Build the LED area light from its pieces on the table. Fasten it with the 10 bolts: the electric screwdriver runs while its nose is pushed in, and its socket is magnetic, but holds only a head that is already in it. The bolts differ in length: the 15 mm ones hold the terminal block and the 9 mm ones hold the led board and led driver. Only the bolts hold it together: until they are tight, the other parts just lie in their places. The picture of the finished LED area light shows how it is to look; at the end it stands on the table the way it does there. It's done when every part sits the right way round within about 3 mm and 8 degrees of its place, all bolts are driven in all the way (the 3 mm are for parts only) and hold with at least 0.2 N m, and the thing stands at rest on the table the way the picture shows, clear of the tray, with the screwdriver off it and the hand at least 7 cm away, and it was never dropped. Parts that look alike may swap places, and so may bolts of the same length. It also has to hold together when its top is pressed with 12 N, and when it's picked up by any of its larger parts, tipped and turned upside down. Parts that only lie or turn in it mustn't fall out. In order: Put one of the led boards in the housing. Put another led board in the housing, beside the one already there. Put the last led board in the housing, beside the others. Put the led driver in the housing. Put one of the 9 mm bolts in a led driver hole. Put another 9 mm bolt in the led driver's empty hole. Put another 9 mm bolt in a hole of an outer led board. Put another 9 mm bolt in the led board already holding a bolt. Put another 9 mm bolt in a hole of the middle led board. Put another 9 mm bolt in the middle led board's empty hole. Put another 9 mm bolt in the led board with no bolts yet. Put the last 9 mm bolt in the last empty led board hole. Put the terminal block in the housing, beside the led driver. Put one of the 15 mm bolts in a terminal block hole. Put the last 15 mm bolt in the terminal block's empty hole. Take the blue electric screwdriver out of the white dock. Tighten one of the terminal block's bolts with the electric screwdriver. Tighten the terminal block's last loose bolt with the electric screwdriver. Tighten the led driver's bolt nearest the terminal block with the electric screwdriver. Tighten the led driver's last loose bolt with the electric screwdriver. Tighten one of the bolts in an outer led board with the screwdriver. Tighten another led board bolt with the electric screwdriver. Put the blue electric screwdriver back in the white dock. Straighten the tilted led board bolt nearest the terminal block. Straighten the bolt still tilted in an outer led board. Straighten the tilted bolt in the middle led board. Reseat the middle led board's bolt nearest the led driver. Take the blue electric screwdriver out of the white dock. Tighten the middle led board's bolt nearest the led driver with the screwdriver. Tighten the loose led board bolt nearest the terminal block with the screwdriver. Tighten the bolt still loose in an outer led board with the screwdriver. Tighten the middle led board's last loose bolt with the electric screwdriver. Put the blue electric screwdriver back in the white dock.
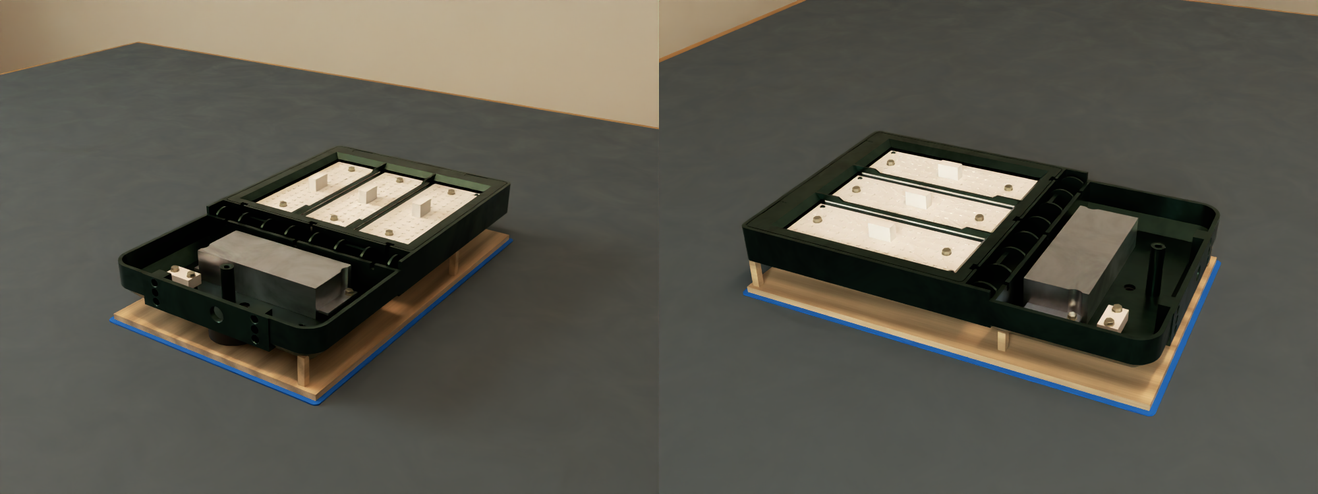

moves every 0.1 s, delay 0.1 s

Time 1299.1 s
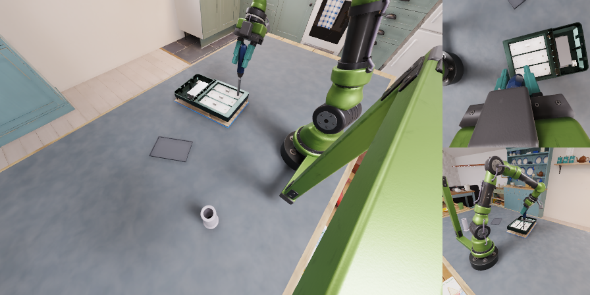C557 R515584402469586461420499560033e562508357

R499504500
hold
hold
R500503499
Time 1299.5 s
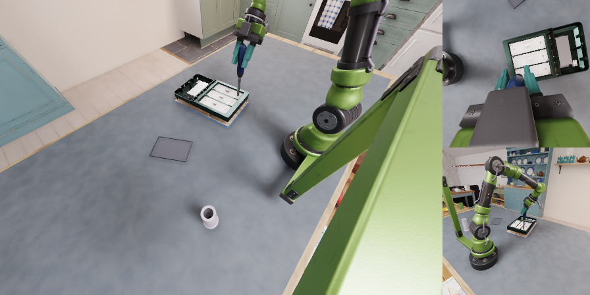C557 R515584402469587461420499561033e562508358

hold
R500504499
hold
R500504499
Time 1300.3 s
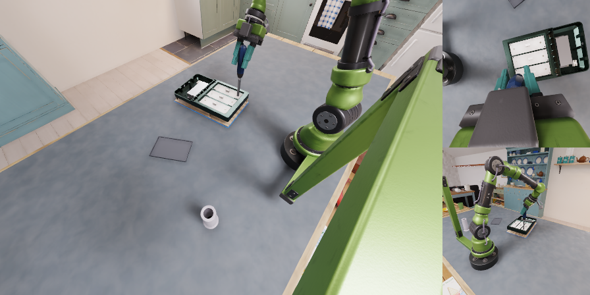C557 R515585402469587461420499560033e562508357

hold
hold
hold
hold
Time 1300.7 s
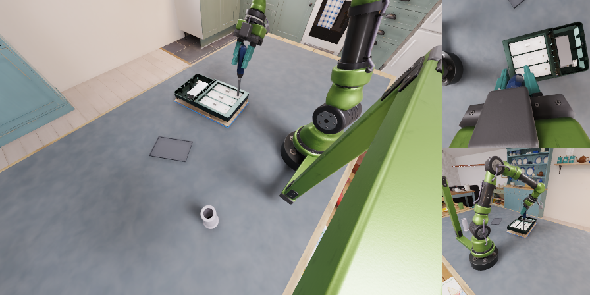C557 R515585402469587461420499560033e562508357

hold
hold
hold
hold
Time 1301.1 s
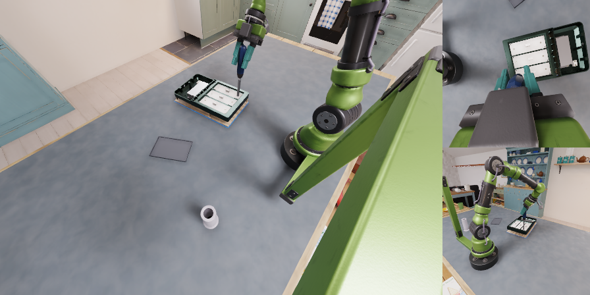C557 R515585402469587461420499560033e562508357

hold
hold
hold
hold
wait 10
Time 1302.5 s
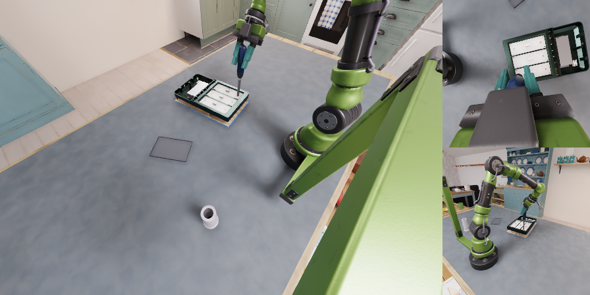C557 R515585402469587461420499560033e562508357

hold
hold
hold
hold
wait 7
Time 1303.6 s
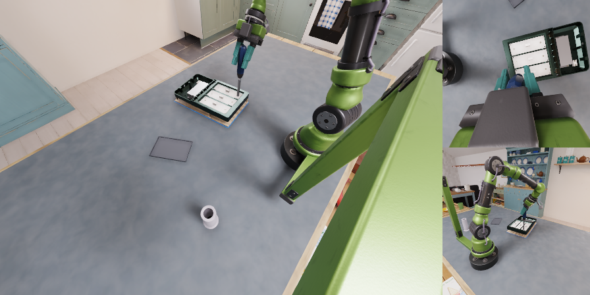C557 R515585402469587461420499560033e562508357

hold
hold
hold
hold
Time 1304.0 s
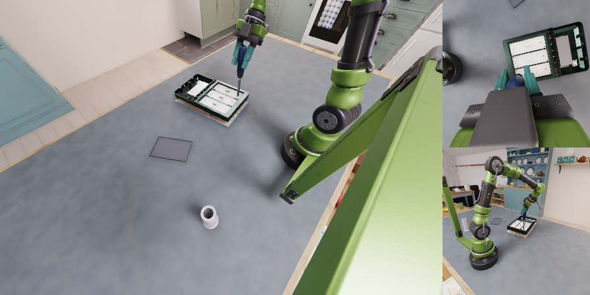C557 R515585402469587461420499560033e562508357

hold
hold
hold
hold
hold
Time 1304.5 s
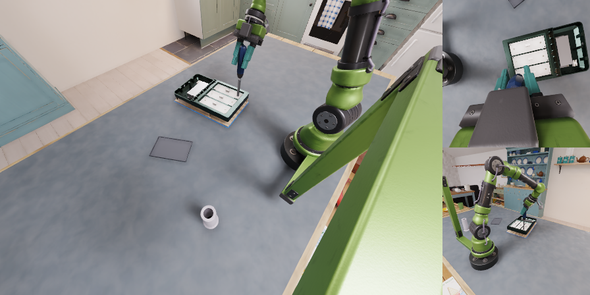C557 R515585402469587461420499561033e562508357

hold
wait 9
R500502499
R500495499
R500488498
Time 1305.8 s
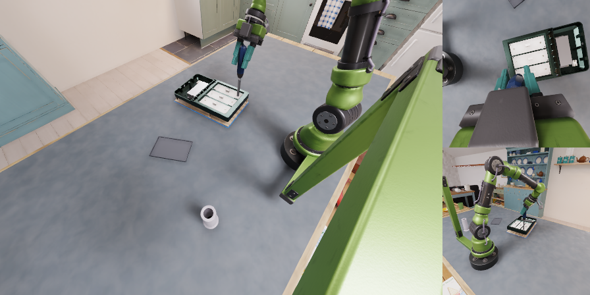C557 R515584402469587461420499560033e562508357

R497483494500500500500
R493482489
R487487481
R484494476500499500500
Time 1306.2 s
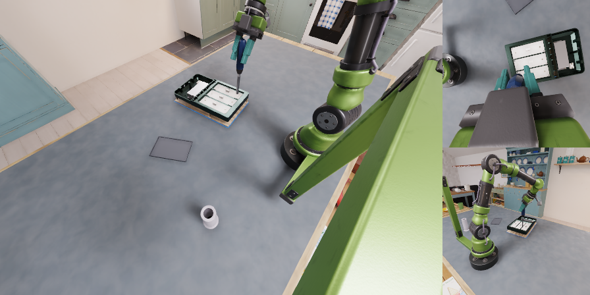C557 R513578398469587461420499560033e564507354

R486499479
R491503487
R496502494
hold
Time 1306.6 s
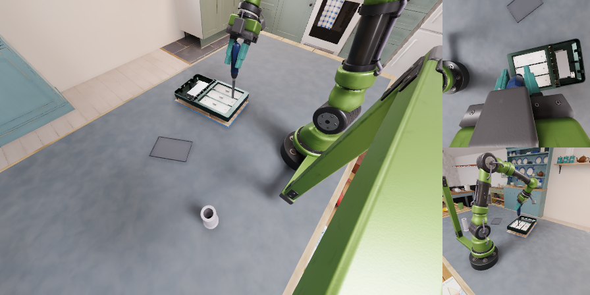C557 R508578391470587461420499560033e565505350

hold
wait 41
R500500499
R500502496
R500504493
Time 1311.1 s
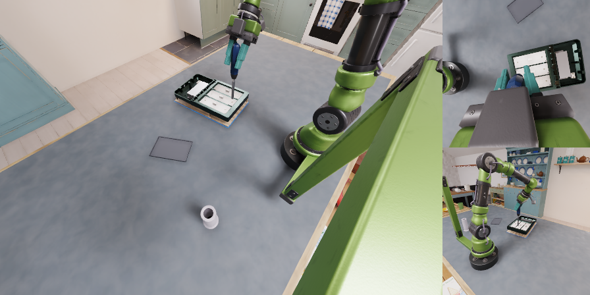C557 R508578390469587461420499560033e565505350

R500505493
R501504495
R501503497
R500503499
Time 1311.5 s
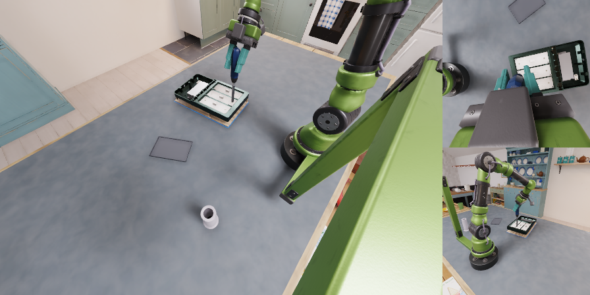C557 R508581388469587461420499560033e565505349

R499503500
R500503500
R500503500
R501502501
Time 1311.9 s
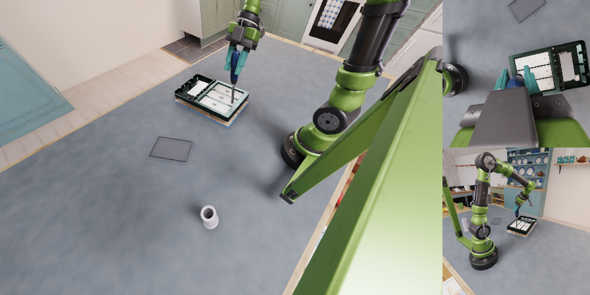C557 R508582388469587461420499560033e565505349

hold
R501500501
R501499501
R502499501
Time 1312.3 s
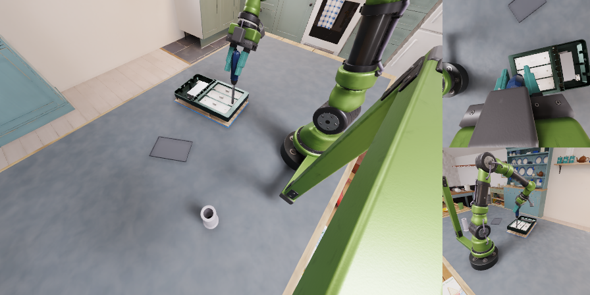C557 R508583388469587461420499560033e565505349

R502499501
hold
R501499500
hold
hold
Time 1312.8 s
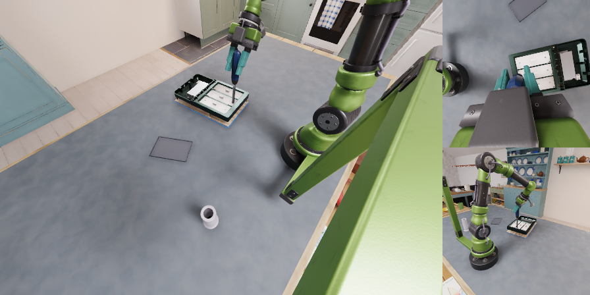C557 R509582388469587461420499560033e565505349

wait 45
R500500501
hold
R501500501
R501500500
hold
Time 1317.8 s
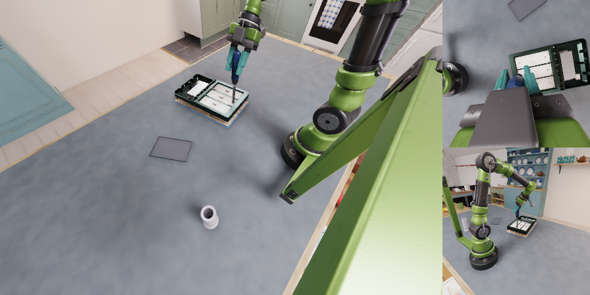C557 R509583388469587461420499560033e565505349

hold
hold
hold
R499499501
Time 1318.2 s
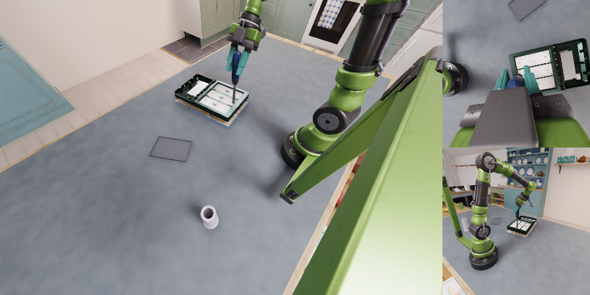C557 R509583388469587461420499560033e565505349

hold
hold
R500500501
hold
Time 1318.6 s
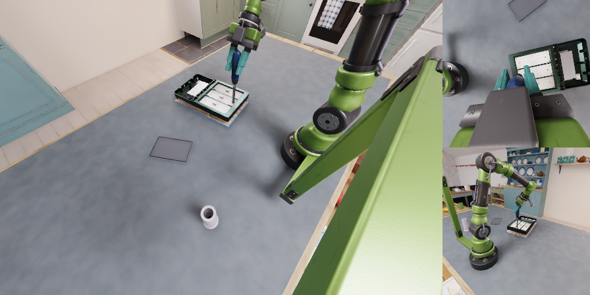C557 R509583389470587461420499560033e565505350

hold
hold
hold
hold
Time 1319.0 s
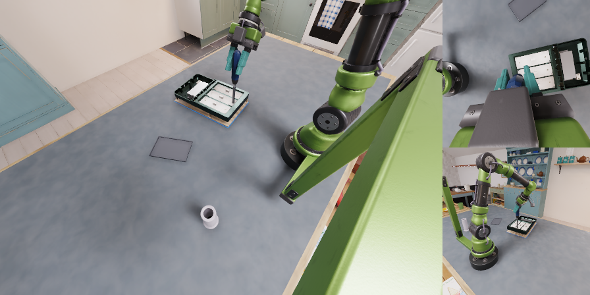C557 R509583389470587460420499560033e565505350

hold
hold
hold
hold
hold
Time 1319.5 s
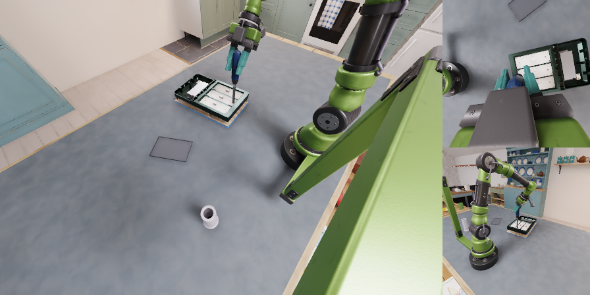C557 R509583389470587460420499560033e565505350

hold
hold
hold
hold
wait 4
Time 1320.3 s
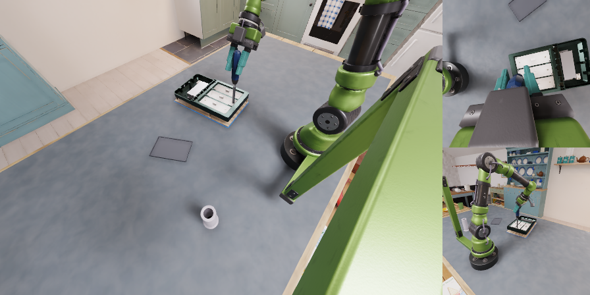C557 R509583389470587461420499560033e565505350

hold
hold
hold
hold
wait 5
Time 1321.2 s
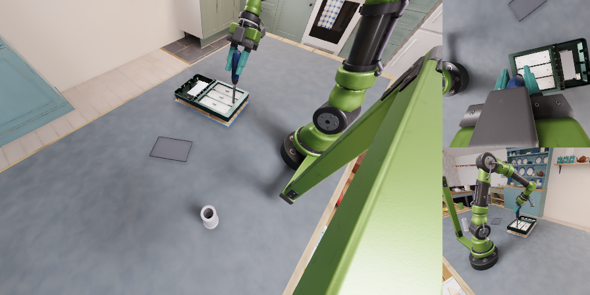C557 R509583389470587461420499560033e565505350

hold
hold
hold
hold
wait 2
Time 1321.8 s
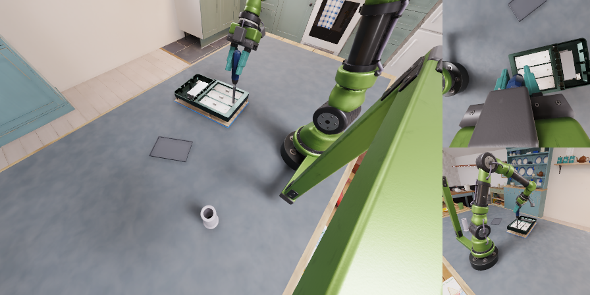C557 R509583389470587461420499560033e565505350

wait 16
R500499500
R500498500
R499497499
R498498498
R498499497
